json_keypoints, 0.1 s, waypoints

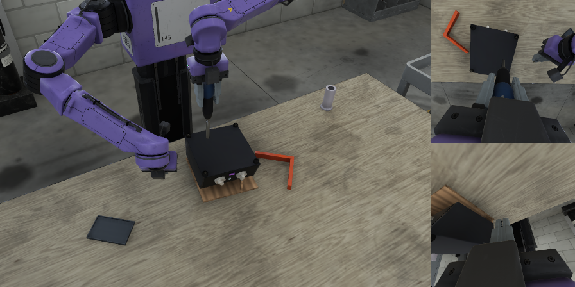R 454 -224 109, -46 26 -85, -48 -88 -1, 2. L 464 -84 317, -1 0 -100, -16 -99 0, 34. Base. Camera 1193 -460 919, -64 35 -68, 48 88 1
{"right": {"points": [508.9, -255.7, 210.4, 458.9, -214.7, 108.8, 448.4, -234.0, 108.6]}, "left": {"points": [464.4, -83.7, 437.2, 459.5, -110.7, 317.3, 468.0, -57.1, 317.2]}, "base": [0.0, 0.0, 0.000]}

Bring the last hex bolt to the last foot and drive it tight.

{"right": {"points": [453.1, -235.5, 212.3, 458.1, -136.4, 143.7, 435.3, -138.1, 143.5]}, "left": {"points": [462.7, -85.0, 438.6, 461.3, -94.7, 318.5, 464.3, -74.9, 318.6]}, "base": [0.1, 0.0, 0.001]}
